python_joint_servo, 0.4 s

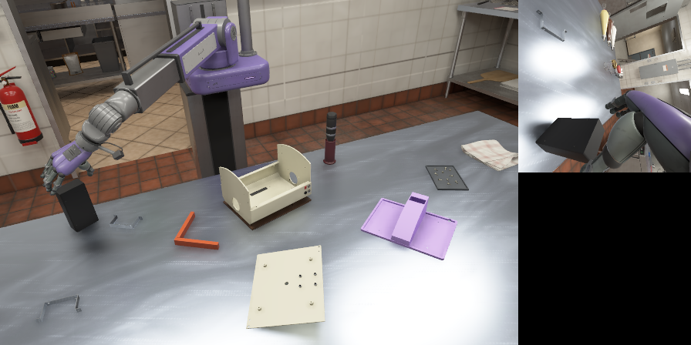R joints 40 83 205 -45 -61 24, 547 -580 175, -46 -27 -85, 50 -87 1, 93, tips 15 -10 122, 21 104 119, 4 105 123, -12 105 119, -28 102 98. Torso joints 692. Base. Camera 1546 -331 711, -80 26 -53, 34 94 -6
arm.servo_j([0.695, 1.456, 0.205, -0.778, -1.061, 0.425])
arm.gripper.move(0.093)
arm.move_thumb(0.015, -0.010, 0.122)
arm.move_index(0.021, 0.104, 0.119)
arm.move_middle(0.004, 0.105, 0.123)
arm.move_ring(-0.012, 0.105, 0.119)
arm.move_little(-0.028, 0.102, 0.098)
torso.move(0.692)
base.move(0.000, 0.000, 0.000)

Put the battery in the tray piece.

arm.servo_j([0.575, 1.325, 0.262, -1.191, -1.254, 0.482])
arm.move_index(0.021, 0.103, 0.120)
arm.move_middle(0.004, 0.106, 0.123)
arm.move_little(-0.028, 0.102, 0.099)
